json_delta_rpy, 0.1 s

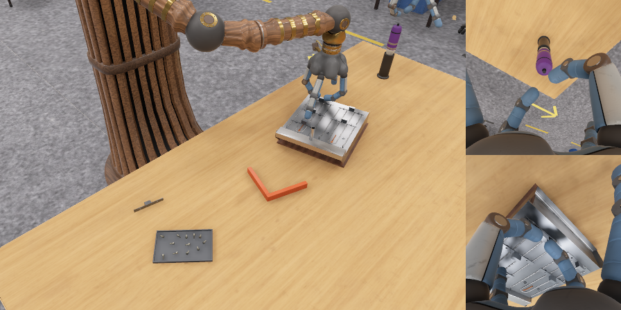R 632 277 833, 1 -3 -100, 96 28 0, 11, tips 0 -15 163, 126 0 172, 0 16 163, -127 0 171. L 651 682 1021, 0 0 -100, -15 -99 0, 29, tips 0 24 163, 146 0 157, 0 -24 163, -146 0 158. Base. Camera 1263 -748 1630, -53 51 -68, 69 73 0

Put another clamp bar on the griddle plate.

{"right": {"grip": 0.00, "middle": {"middle_x": 0.0, "middle_y": 1.2, "middle_z": 1.8}}, "left": {"position": {"x": -0.1, "y": -0.1, "z": 1.7}}}
